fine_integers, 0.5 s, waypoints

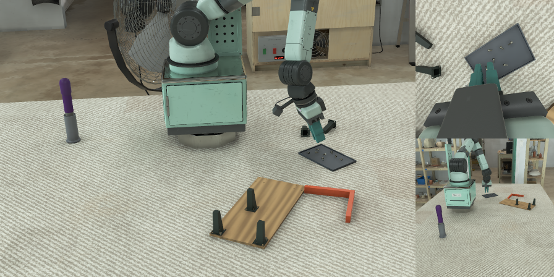R 170 336 59, -7 34 -94, 98 19 0, 12. Camera 1819 -7 840, -91 0 -42, 3 100 -4
16951,33566,5944,-18099,-22037,-3232,1151

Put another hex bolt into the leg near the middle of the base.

16940,33538,3983,-16229,-22978,-3217,1151
